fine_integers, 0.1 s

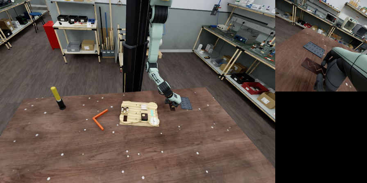R 446 -106 822, -11 11 -99, 72 70 0, 18, tips 22 30 129, 23 82 131, 8 53 80, -14 50 70. Base. Camera 687 -853 1592, -47 56 -68, 71 70 9
44624,-10641,82178,-11636,-27597,-904,1847,2245,2962,12901,2326,8158,13076,808,5281,7955,-1353,5022,7037,0,0,0

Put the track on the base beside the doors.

43895,-11963,82974,-13734,-26528,-1090,374,2290,3175,12779,2381,7793,12948,803,5282,7961,-1351,5030,7039,8,1,1
